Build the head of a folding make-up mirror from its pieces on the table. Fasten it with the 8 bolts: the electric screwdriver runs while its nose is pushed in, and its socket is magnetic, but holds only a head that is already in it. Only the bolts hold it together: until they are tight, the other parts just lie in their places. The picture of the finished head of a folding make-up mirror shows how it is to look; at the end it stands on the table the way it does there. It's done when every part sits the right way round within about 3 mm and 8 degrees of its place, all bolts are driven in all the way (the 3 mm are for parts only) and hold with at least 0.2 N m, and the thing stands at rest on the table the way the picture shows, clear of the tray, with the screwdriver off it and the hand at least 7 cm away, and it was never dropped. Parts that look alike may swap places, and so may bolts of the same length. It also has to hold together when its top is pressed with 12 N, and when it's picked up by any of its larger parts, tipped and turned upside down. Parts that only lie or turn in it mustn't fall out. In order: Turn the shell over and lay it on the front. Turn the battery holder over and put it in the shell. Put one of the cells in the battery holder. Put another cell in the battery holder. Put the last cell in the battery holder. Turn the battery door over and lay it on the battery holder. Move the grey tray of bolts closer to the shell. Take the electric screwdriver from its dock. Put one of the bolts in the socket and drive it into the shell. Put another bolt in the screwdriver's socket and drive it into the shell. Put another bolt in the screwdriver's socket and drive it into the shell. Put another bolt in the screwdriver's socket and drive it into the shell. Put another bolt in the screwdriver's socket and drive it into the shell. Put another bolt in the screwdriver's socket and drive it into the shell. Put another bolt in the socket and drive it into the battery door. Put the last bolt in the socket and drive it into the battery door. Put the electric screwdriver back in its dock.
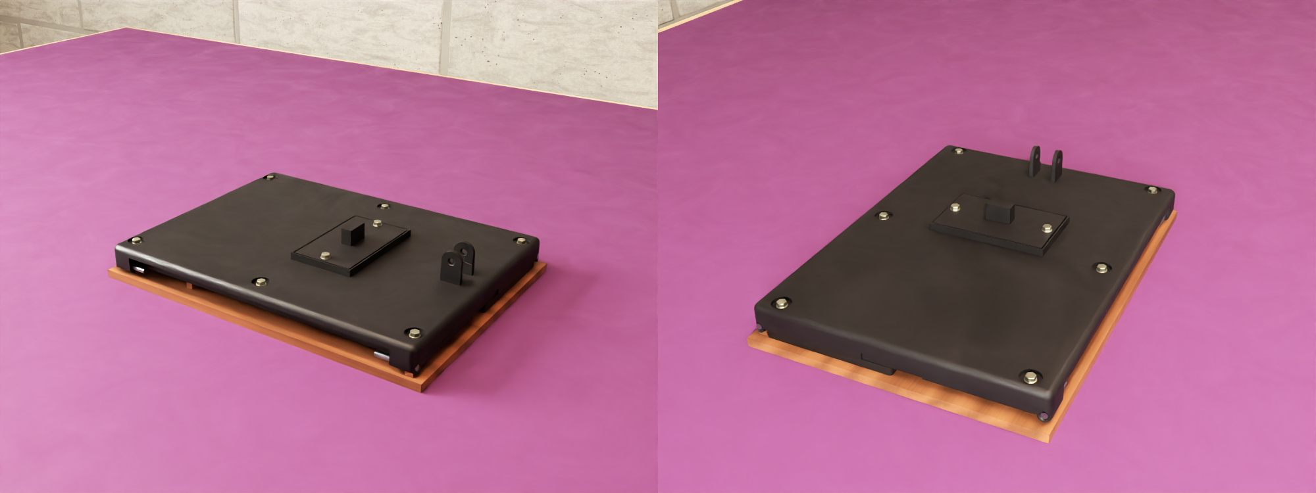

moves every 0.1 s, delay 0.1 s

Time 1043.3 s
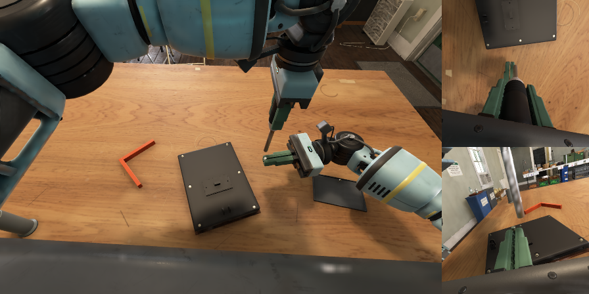C554 R533605314401508486486500599002e625585256 L534571318499600500504500600031e459522301 E503554

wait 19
L500502497
L501504494
L501506493
L501506494
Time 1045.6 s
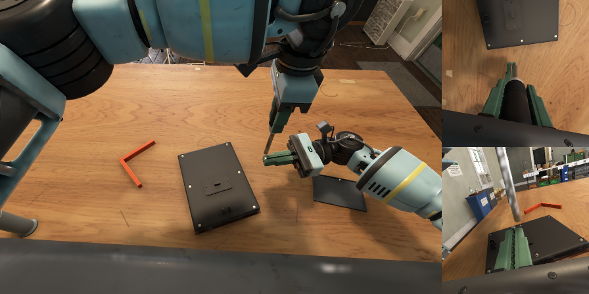C554 R533605314401508486486500599002e625585256 L534572316499600500504500600031e459523301 E503554

L501504496
L500503498
R500499500 L500502499
L500501499
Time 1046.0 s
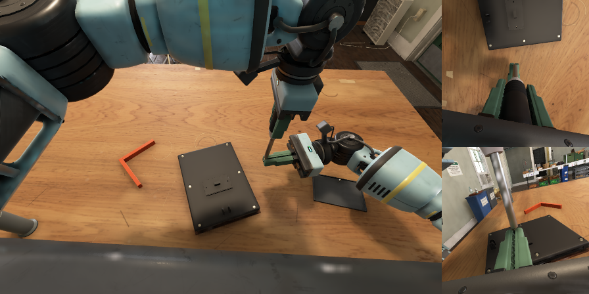C554 R533605314401509486486500599002e625585256 L534574315500600500504500600031e458524301 E503554

L501501498
L501501498
hold
hold
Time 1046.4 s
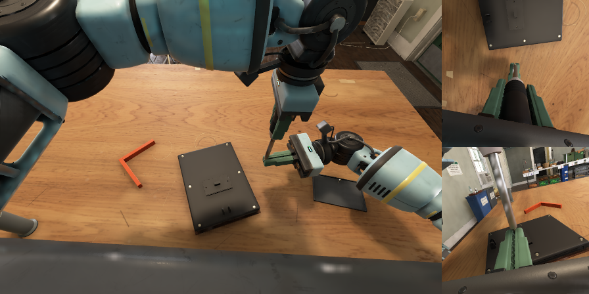C554 R533605314401509486486500599002e625585256 L534574315499600500504500600031e459524301 E503554

L500502500
L500503500
L500504500
L500505499
L499505499
L499505500
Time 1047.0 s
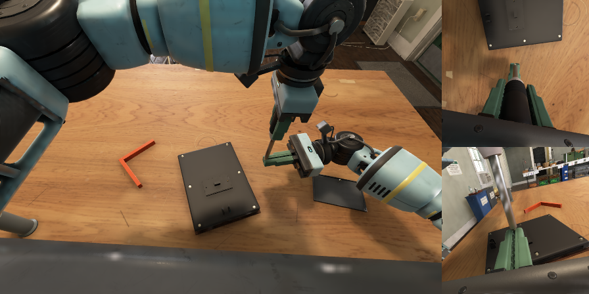C554 R533606314401509486486500599002e625585256 L534575315499600500504500600031e459524301 E503554

L498504500
hold
hold
hold
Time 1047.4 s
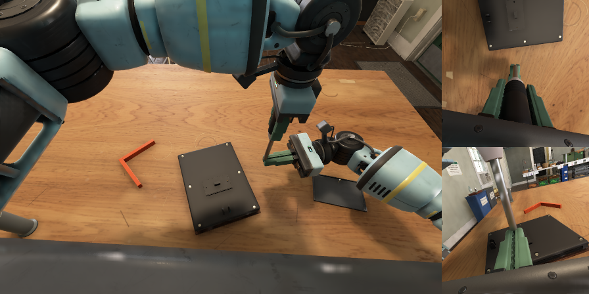C554 R533605315401509487487500599002e625585256 L534576315500600500504500600031e458524301 E503554

L500501499
L500498500
L500498500
hold
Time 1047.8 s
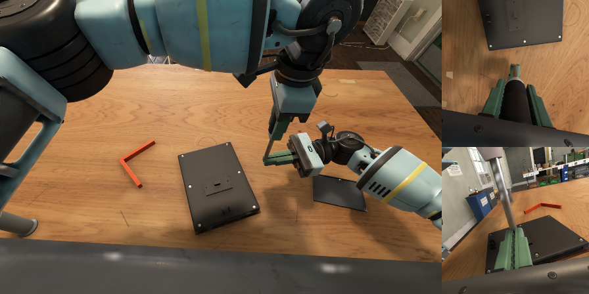C554 R533605315401508486486500599002e625585256 L534575315499600500504500600031e458524301 E503554

hold
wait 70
R500500500500500500514
R500500500500500500508
hold
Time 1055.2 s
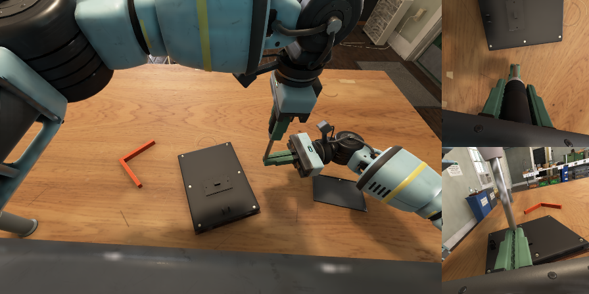C554 R533605315401508486486500599014e625585256 L534575315499600500504500600031e458524301 E503554

hold
hold
L500498499
L500497500
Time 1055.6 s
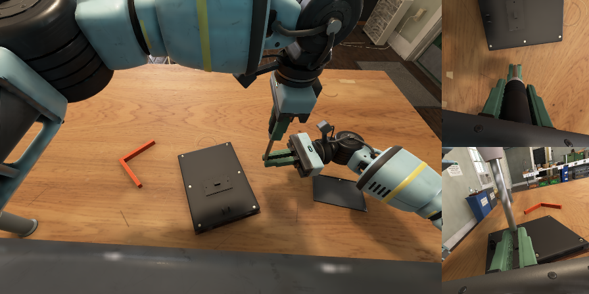C554 R533605315401508486486500599010e625585256 L534575314499600500504500600031e458524301 E503554

R502500500 L499495500
R504500500 L497493500
R509500501 L490495498
R514499501 L482499496
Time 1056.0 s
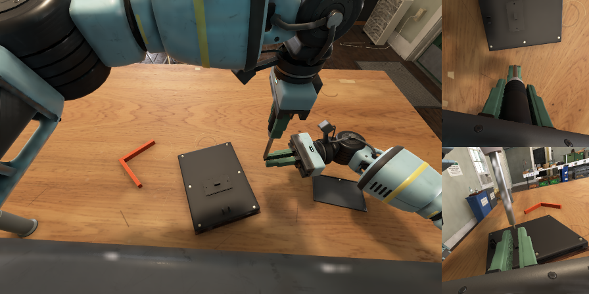C554 R535605315401508486486500599010e625585256 L532573314499600500504500600031e456523301 E503554

R519499502498500499500 L473505495
R522500502495501496500 L464511493
R523502502491502492500 L458515492
R522503501486503489500e514479498 L456517492
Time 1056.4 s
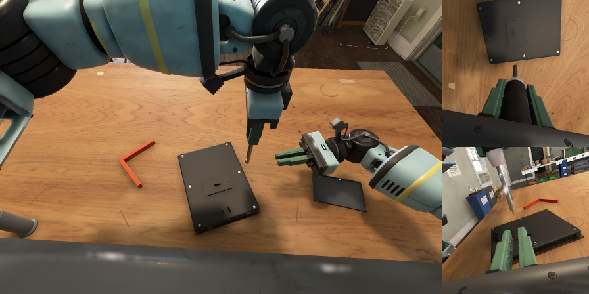C554 R545605316402514487488509599010e629581254 L517578311500600500504500600031e440525303 E503554

R521505500482504485500 L455518492
R520506499479506482500 L456518492e456507495
R519508498478508481500 L462519492
R520507499479509481500 L471520493
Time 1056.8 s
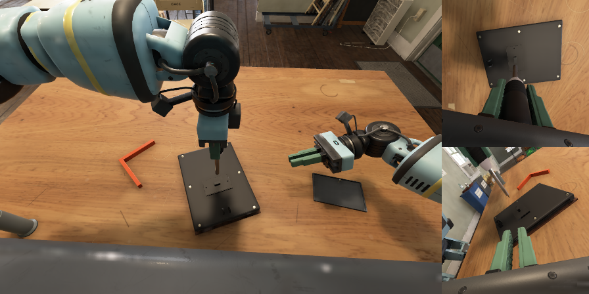C554 R554608315407535489504539592010e636570253 L498586307500600500504500600031e422529301 E503554

R520506499479510481500 L481520495
R520507499479512481503 L489519497
R520506500480514481500 L495515499
R521506500482515481497 L498509500
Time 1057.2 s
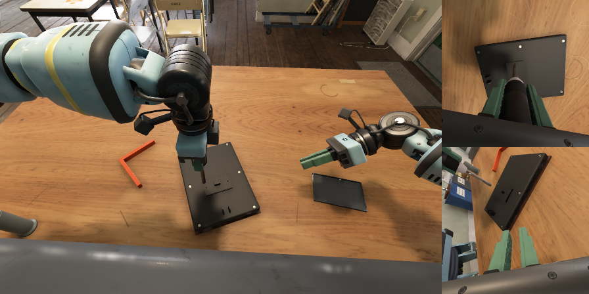C554 R563611315419557490534560572013e639562252 L492594306499600500504500600031e416534300 E503554

R521506499483516482500 L499505500
R521505498483517482497
R521505499484519482500
R521506500485520482500
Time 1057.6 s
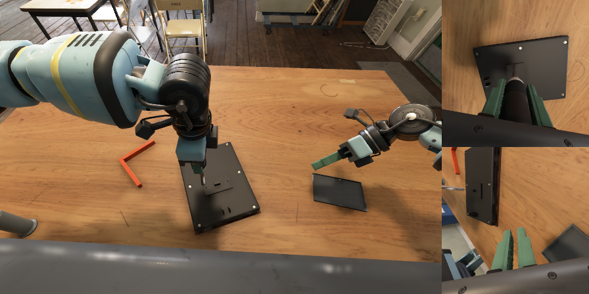C554 R572613315435576492567561543008e641556251 L492596306499600500504500600031e416534300 E503554

R521505499487521482500
R521504499488521482500e502487501
R521505499489522482500
R521505499491523482500
